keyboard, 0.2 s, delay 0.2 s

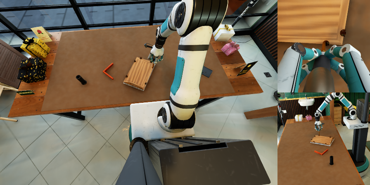R 139 705 591, -6 100 -3, 96 6 26, 20, tips 0 -22 143, 17 -7 141, 10 12 140, -10 13 141, -19 -6 142. Base. Camera 836, 0 92 38, 100 0 0

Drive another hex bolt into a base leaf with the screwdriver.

> x15
